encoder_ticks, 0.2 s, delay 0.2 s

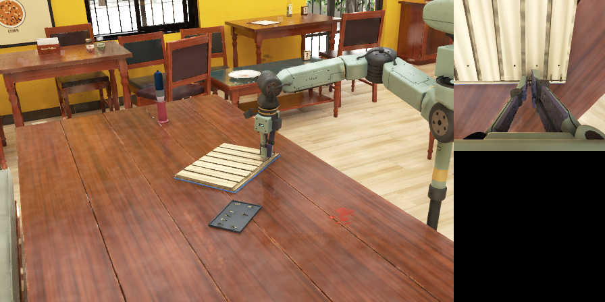R joints 102 102 -97 90 -84 80 43, 537 -494 44, 2 -11 -99, -82 -57 4, 6. Torso joints 595. Base. Camera 1226 836 690, -35 -85 -39, -92 40 -5
3203,3213,940,3075,1098,2959,2537,6,595,0,0,2048

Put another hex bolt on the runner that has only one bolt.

3203,3208,934,3076,1092,2953,2539,0,595,0,0,2048
